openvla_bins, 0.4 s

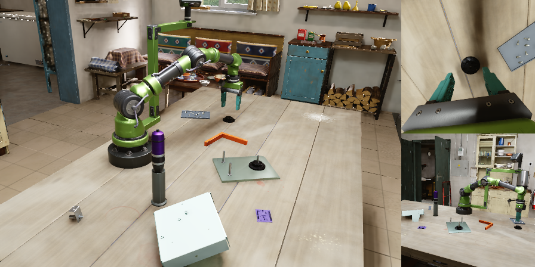R 146 -136 1586, -3 91 41, -87 -22 44, 66. Camera 1361, 4 -91 -41

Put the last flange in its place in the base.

126 133 136 129 127 127 172
